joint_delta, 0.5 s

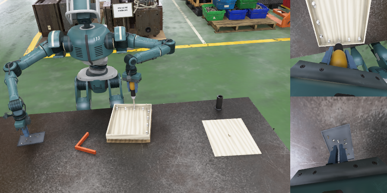R joints 67 53 -84 74 -100 75 106, 512 -379 47, 0 -1 -100, -99 -10 0, 7. L joints 76 72 -80 133 -96 90 35, 325 268 182, 0 0 -100, -43 -91 0, 36. Torso joints 400. Base. Camera 1708 281 1035, -84 4 -55, 7 100 -4

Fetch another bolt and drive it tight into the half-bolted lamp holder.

R500500500500500500500502 L501493501502500504509464 B500500500
